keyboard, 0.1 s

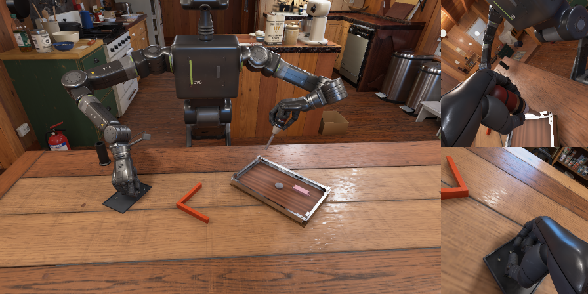R -301 649 699, 22 98 2, 8 0 -100, 4, tips 18 33 106, 18 61 107, 7 43 74, -10 40 66, -21 39 60. L 225 459 872, -35 94 1, 89 33 -32, 28, tips 14 -25 124, 23 -67 126, 6 -67 125, -10 -43 56, -22 -42 51. Base. Camera 658, 0 54 84, 100 0 0

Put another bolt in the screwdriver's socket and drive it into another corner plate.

L> x15 middle 1 1 -1
